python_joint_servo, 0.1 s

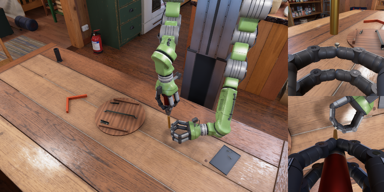R joints -24 7 74 27 58 -134 -3, 527 42 1047, -2 14 -99, 19 97 14, 0, tips 20 -5 145, 18 6 145, -18 8 145, -18 -11 146. L joints 14 -13 42 25 119 -82 -14, 518 65 863, 56 -82 -12, -83 -56 -4, 0, tips 18 6 131, 18 -6 131, -18 -6 130, -18 6 130. Torso joints 807. Base. Camera 1129 320 1710, -61 -41 -68, -56 83 0
right.servo_j([-0.422, 0.129, 1.288, 0.469, 1.013, -2.341, -0.045])
right.gripper.move(0.000)
right.move_thumb(0.020, -0.005, 0.145)
right.move_index(0.018, 0.006, 0.145)
right.move_middle(-0.018, 0.008, 0.145)
right.move_ring(-0.018, -0.011, 0.146)
left.servo_j([0.237, -0.229, 0.740, 0.444, 2.085, -1.431, -0.252])
left.gripper.move(0.000)
left.move_thumb(0.018, 0.006, 0.131)
left.move_index(0.018, -0.006, 0.131)
left.move_middle(-0.018, -0.006, 0.130)
left.move_ring(-0.018, 0.006, 0.130)
torso.move(0.807)
base.move(0.000, 0.000, 0.000)

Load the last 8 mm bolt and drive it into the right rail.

right.servo_j([-0.422, 0.129, 1.291, 0.468, 1.014, -2.343, -0.044])
right.move_thumb(0.018, 0.003, 0.141)
right.move_index(0.018, -0.007, 0.139)
right.move_middle(-0.018, -0.005, 0.139)
right.move_ring(-0.018, 0.003, 0.139)
left.servo_j([0.226, -0.235, 0.759, 0.435, 2.086, -1.418, -0.184])
left.move_thumb(0.018, -0.003, 0.125)
left.move_index(0.018, 0.006, 0.123)
left.move_middle(-0.018, 0.006, 0.122)
left.move_ring(-0.018, -0.006, 0.122)
